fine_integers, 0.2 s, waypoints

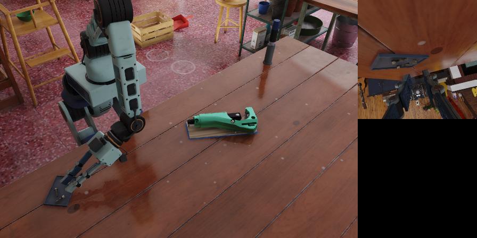R 365 -340 57, -5 -89 -46, 100 -5 0, 26. Base. Camera 1043 -471 880, -56 49 -68, 66 75 0
36525,-34046,5742,16036,15188,-9716,2588,0,0,0

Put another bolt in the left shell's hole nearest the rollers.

36585,-34663,5029,15943,15237,-9736,2587,0,3,0
